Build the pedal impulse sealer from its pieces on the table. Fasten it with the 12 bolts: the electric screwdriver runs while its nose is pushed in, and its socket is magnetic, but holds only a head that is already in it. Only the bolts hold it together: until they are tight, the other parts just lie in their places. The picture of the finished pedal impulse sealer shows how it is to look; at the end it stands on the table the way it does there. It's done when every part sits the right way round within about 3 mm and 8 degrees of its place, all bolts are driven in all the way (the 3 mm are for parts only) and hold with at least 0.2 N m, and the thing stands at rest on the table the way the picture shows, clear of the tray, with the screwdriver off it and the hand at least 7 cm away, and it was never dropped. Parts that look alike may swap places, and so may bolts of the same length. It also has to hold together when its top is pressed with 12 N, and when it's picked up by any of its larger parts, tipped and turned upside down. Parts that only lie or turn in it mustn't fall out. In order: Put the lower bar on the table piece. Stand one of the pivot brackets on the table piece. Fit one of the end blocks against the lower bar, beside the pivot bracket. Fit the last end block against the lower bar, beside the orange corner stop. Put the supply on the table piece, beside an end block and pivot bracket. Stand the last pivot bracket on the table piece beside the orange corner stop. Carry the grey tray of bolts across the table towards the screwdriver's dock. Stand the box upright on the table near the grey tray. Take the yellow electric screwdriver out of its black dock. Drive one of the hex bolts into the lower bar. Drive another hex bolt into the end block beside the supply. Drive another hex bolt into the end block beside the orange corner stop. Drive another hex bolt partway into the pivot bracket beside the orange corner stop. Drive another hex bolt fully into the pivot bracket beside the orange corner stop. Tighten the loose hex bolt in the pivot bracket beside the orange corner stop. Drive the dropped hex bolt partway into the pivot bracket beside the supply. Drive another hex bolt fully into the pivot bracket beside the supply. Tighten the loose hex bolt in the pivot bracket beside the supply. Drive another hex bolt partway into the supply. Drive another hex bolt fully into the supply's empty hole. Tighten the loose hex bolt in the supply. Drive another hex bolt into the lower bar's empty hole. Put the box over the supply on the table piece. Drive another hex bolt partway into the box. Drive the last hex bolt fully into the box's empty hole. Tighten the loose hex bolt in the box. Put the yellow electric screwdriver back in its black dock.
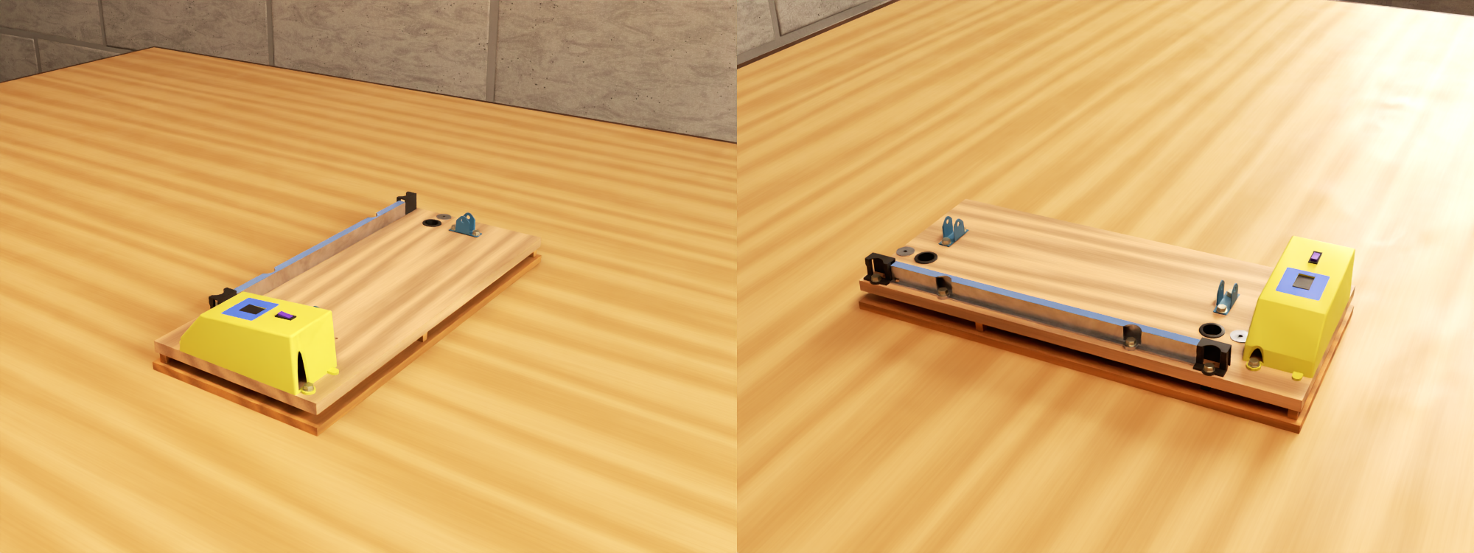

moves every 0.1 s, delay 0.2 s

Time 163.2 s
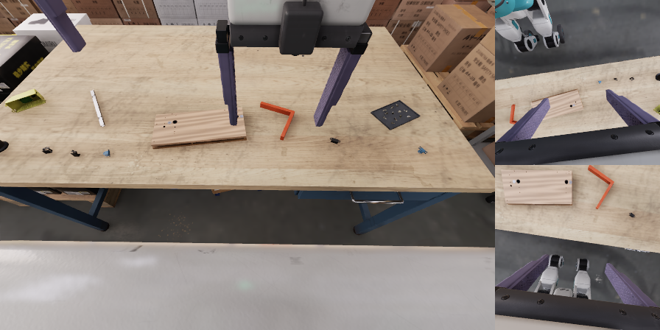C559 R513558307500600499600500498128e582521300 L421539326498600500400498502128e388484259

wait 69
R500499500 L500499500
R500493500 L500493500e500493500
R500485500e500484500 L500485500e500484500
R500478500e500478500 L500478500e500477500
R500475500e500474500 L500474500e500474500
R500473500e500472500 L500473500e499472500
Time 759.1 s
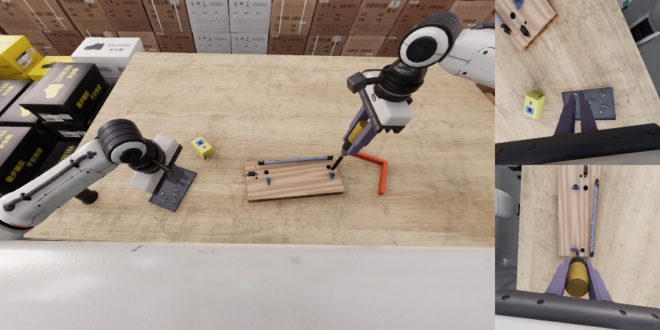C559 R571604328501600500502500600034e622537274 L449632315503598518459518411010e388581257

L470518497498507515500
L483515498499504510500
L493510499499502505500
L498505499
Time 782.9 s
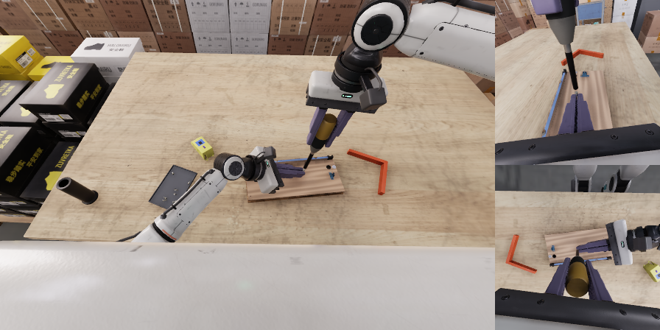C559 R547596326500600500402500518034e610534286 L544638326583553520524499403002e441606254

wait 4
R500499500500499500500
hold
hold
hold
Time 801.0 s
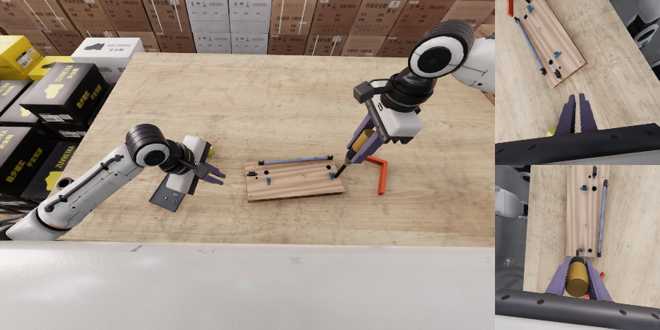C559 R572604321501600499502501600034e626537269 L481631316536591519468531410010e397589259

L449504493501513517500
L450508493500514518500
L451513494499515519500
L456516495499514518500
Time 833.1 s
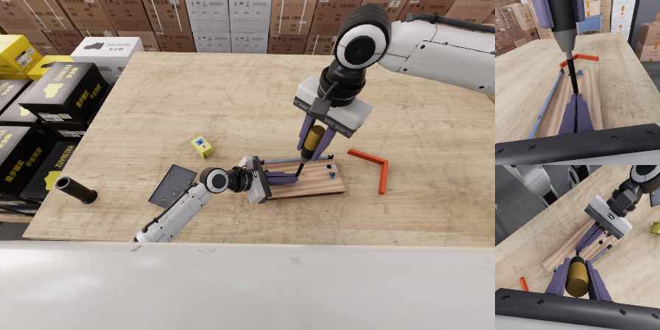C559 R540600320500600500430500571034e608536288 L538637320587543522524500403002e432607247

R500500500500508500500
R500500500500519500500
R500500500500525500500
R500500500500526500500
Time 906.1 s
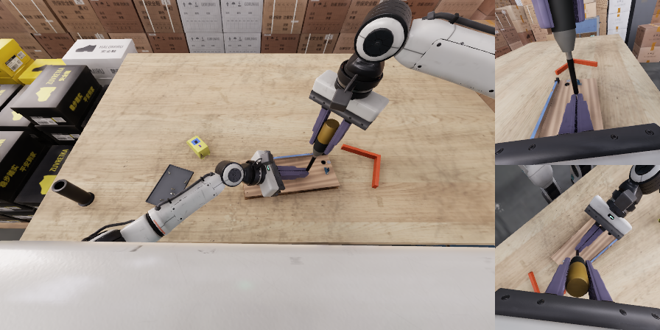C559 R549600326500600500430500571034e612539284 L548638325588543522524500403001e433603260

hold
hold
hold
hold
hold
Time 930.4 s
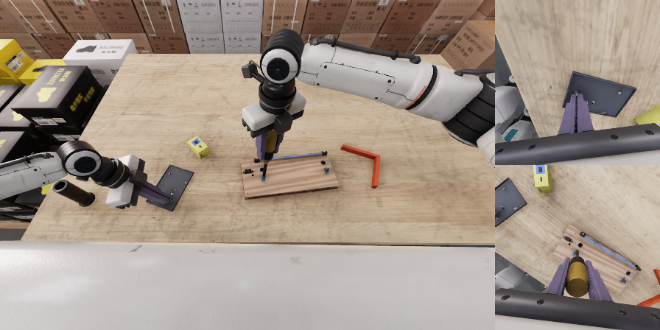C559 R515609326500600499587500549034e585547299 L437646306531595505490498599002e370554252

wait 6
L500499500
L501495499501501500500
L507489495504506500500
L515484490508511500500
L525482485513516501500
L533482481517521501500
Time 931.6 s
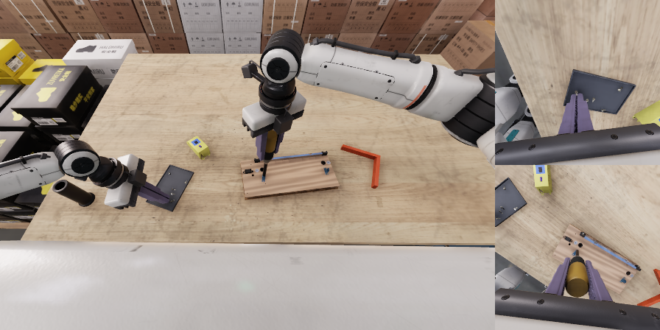C559 R515609326500600499587500549034e585547299 L438644305531595507494495600002e369553251

L539485481519523502500
L543489482519523503500
L546493486519522503500e511522515
Re501498501 L548496490518522504500
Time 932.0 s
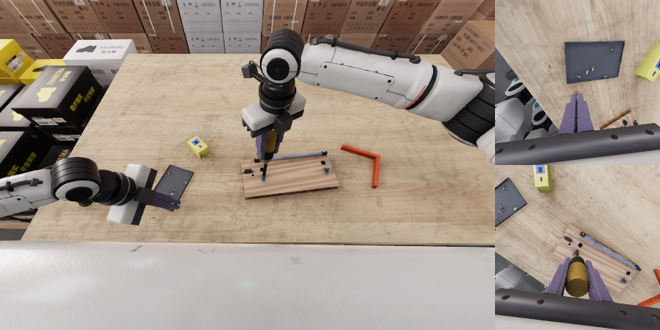C559 R515609326500600499587500549034e585547299 L451637297532592520524471593002e368552249

L549498495519521506500
L550498498519520506500
L550498502519519507500
L549498507519519508500
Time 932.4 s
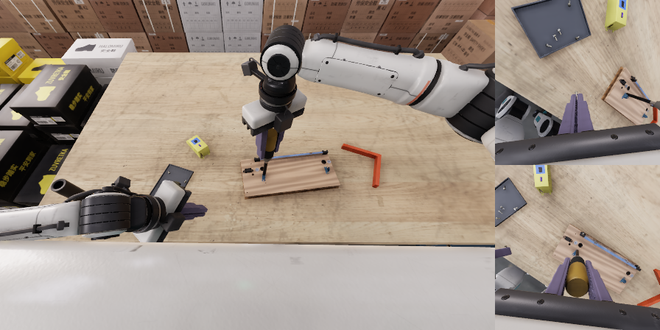C559 R515608326500600499587500549034e586545299 L473633292535587535555451568002e376564257

L549498511519519509500
L548498514519518510500
L547498517519518511500
L546498520519518511500
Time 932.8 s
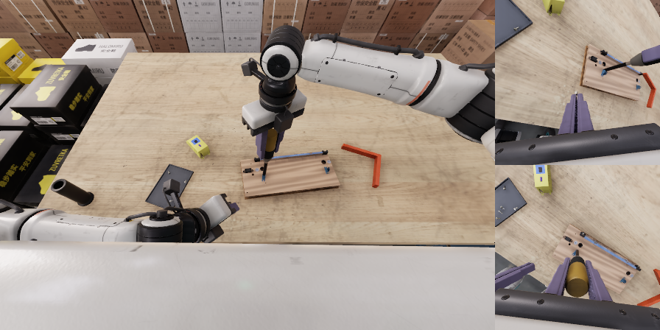C559 R515608326500600499587500549034e586545299 L495633295538579548576444532002e396581269

L544499524520517512500
L542500528520517513500
L539503531520517515500
L535506533521516516500e539488519
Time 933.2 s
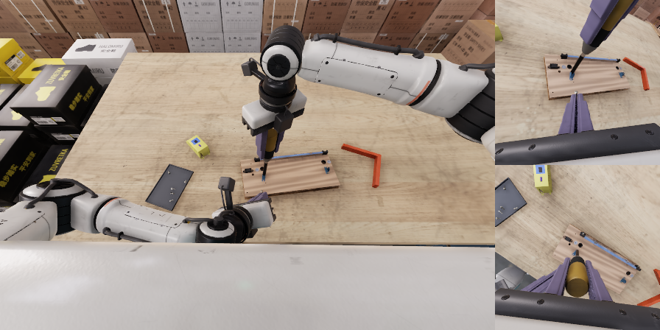C559 R515608326500600499587500549034e586545299 L515632304539569561589456494002e417585280

L529509532520514515500
L522511529517512513500
L514512520511509509500
L507512511506505505500
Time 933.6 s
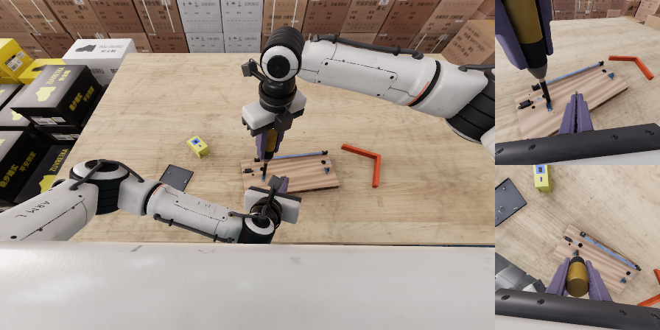C559 R515608326500600499587500549034e585545299 L531635318539557572591485462002e435582288

L502510505502502502500
R500499500 L499506501
R500498500 L499503499
R500496500
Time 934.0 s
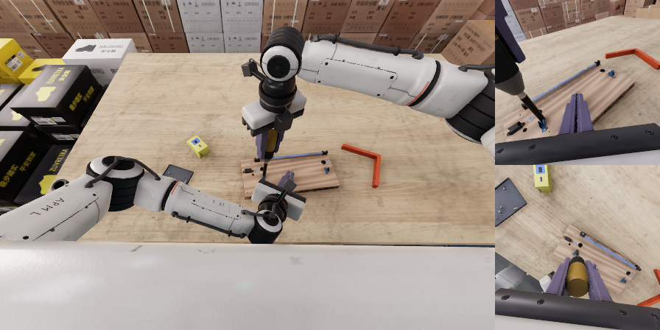C559 R515608326500600499587500549034e586545299 L536640324541552575588499453002e440581289

R500491500
R500486500
R501486500
R502486500 L499501499
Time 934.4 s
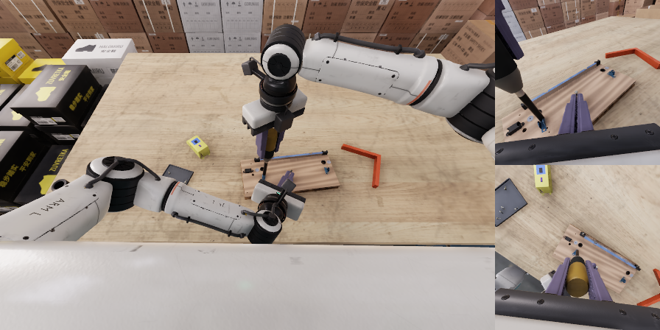C559 R515607326500600499587500549034e586545299 L536640324541552575588499453002e440581289

R506483500500499500500 L499498499
R513479500500497500500 L499495500
R525479500500495500500 L500494500
R535484499500493500500 L500495500
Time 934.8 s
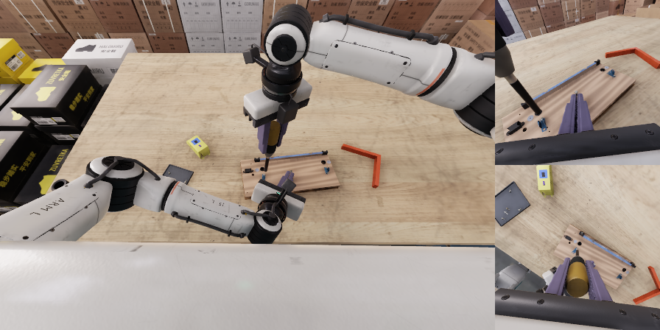C559 R517600326500600500587500549034e587542299 L535640324541553575588499453002e440581289

R538493499500493500500
R533501500500493499500
R522506500499495499500
R510506500
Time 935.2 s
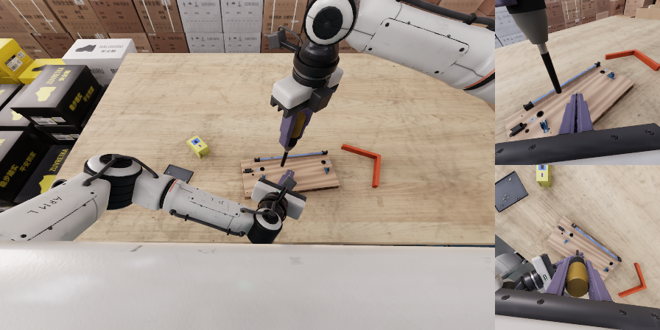C559 R530594325499600500582501557034e599539294 L535638324541553575588499453002e439580290

R503503500500499500500
hold
L500500500500500501500
hold
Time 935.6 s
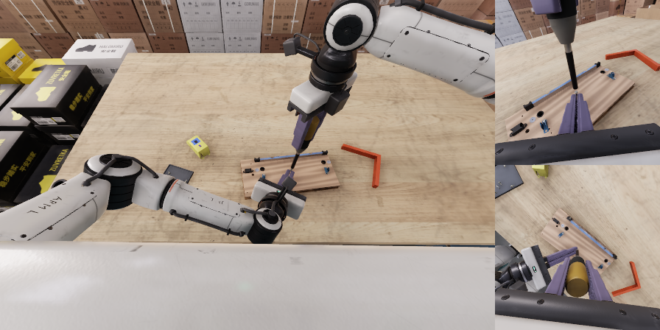C559 R537596325500600499579501561034e603540291 L535638324541553575588499453002e440580290

hold
hold
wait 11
R500501500
R500503500
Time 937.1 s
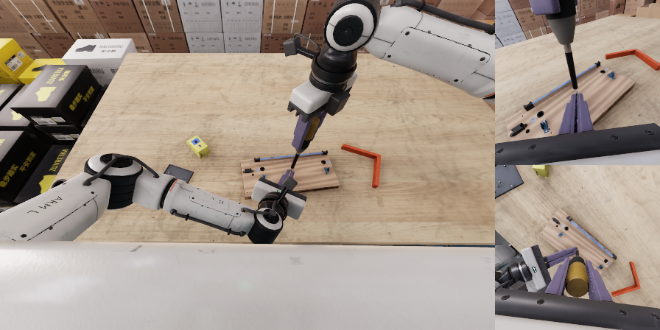C559 R537596325500600499579500561034e603540291 L535638324540553575588499453002e440580290

R500505500
R500506499 L500499500
R500505499
R500504500
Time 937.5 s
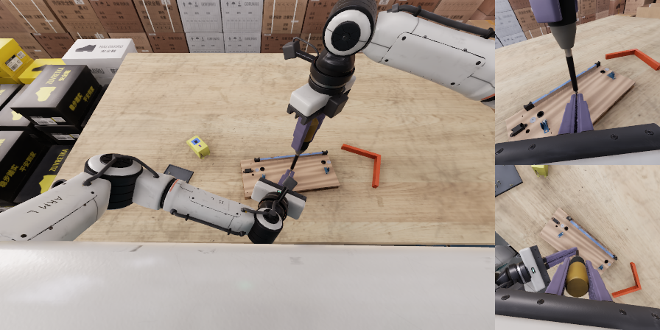C559 R537598325500600499579500561034e603541291 L535638324540553575588499453002e440580290

R500502500
hold
L501498500501500499500
hold
hold
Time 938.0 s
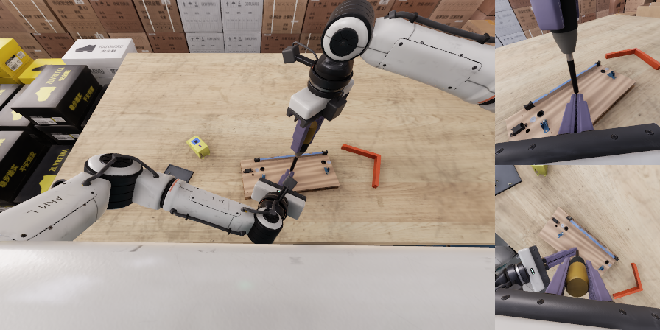C559 R537600325500600499579501561034e603542291 L535638324540554574588499453002e440580290

hold
hold
R500500500500493500500e500496500
R500499500500482500500
R500499500500476500500
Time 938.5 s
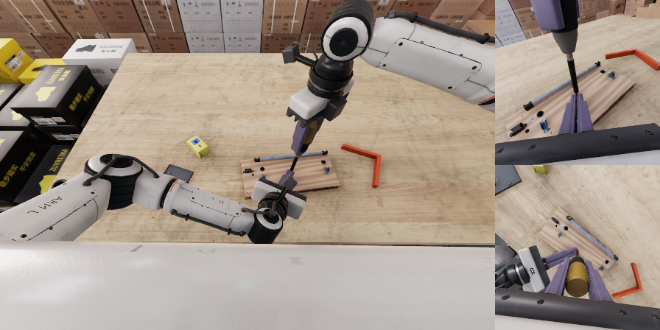C559 R537600325500600500578500562034e603542291 L535638324540553574588499453002e440580290

R500500499500474500500
R500500500500473500500
R500500500500474500500
R500500500500481500500
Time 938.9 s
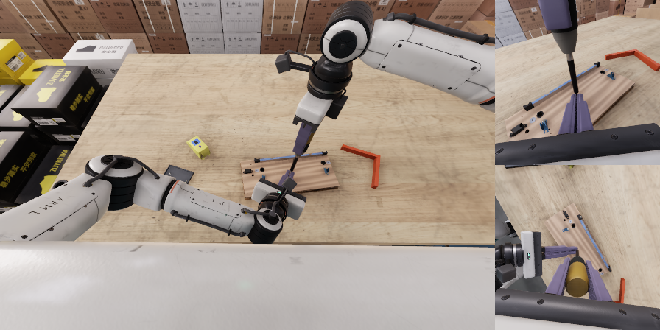C559 R537600325500600500550500587034e603541291 L535639324540553575588499453002e440580289

hold
hold
hold
hold
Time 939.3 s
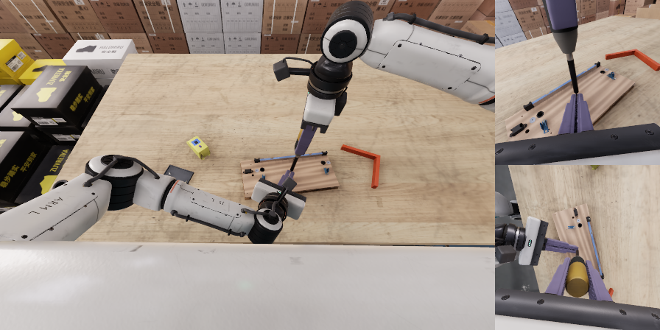C559 R537600326500600500530500595034e603541291 L535639324540553575588499453002e440580289

R500500500500497500500
R500500500500487500500
R500500499500478500500
R500500499500475500500
R500500500500474500500
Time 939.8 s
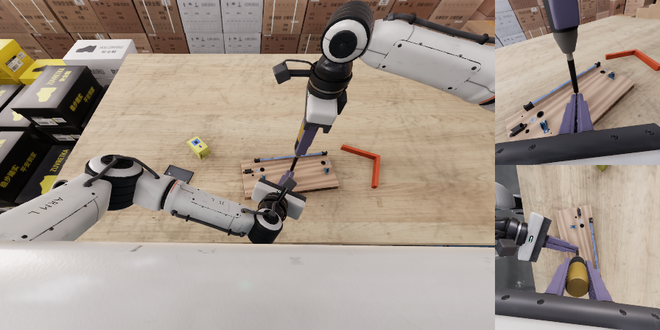C559 R537600326500600500516500599034e603541291 L535639324540553575588499453002e440580289

R500500500500474500500e500496501
R499500500500476500500
R499499500500486500500 L499499500
R500498500
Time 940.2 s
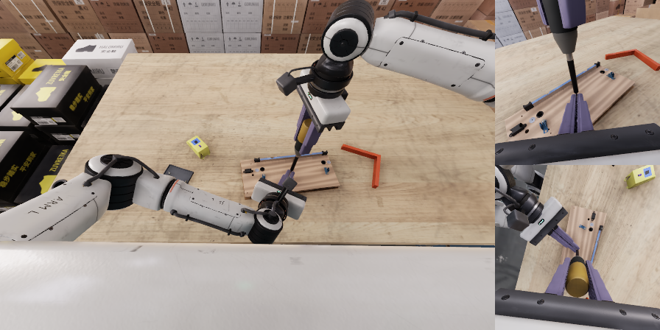C559 R537600326500600500477500597034e604539291 L536637324541553575588499453002e440580290

hold
hold
hold
R500499500500507500500
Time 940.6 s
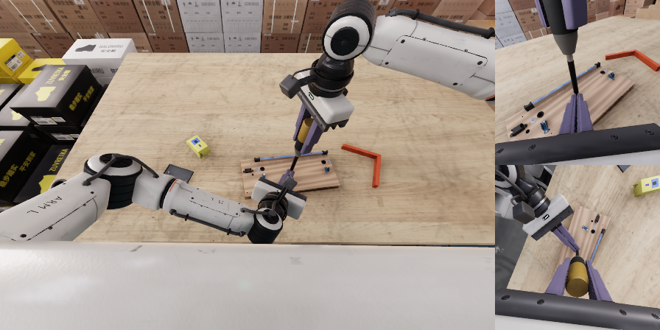C559 R537600326500600500469500595034e604539291 L535637324541552575588499453002e440580290

R500499500500517500500
R500499500500523500500
R500499500500524500500
R500499500500518500500
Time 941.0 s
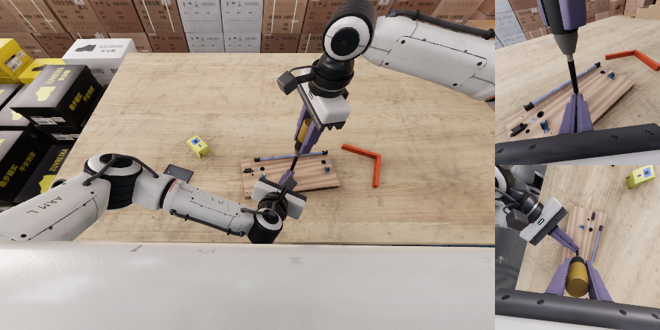C559 R537600326500600500486500599034e604540291 L535637324541553575588499453002e440580290

hold
hold
hold
hold
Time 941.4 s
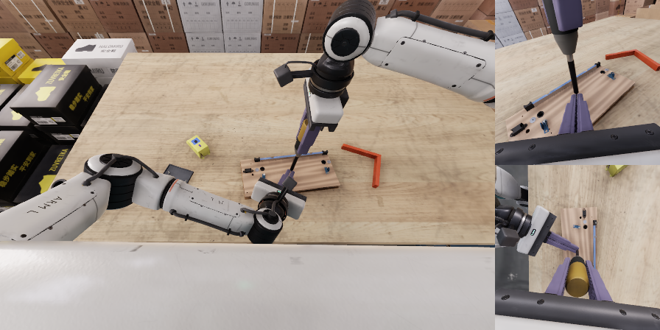C559 R537600326500600500507500600034e604540291 L535637324541553575588499453002e440580290

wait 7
R500499500500501499500
hold
R500499500500500500500
hold
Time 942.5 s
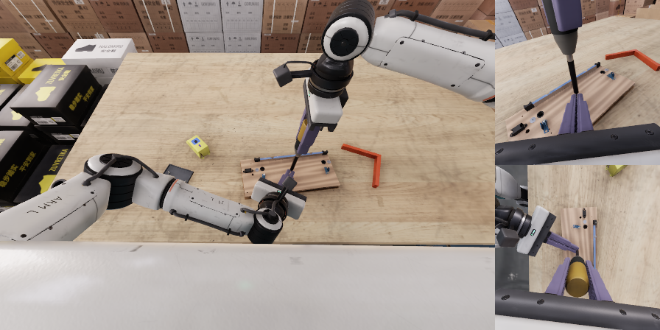C559 R537600326500600500507500600034e604540291 L535637324541553575588499453002e440580290

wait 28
L500500500500500500514
L500500500500500500508
hold
hold
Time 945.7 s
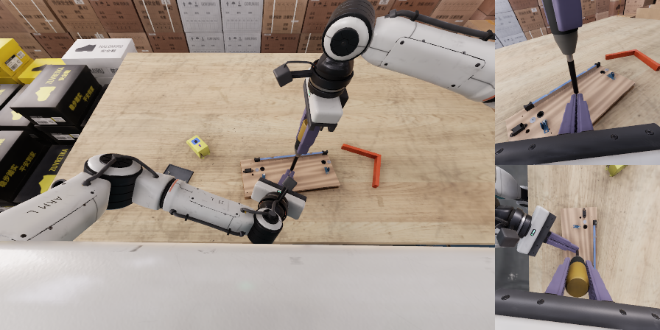C559 R537600326500600500507500600034e604540291 L535637324541553575588499453002e440580290

hold
hold
hold
hold
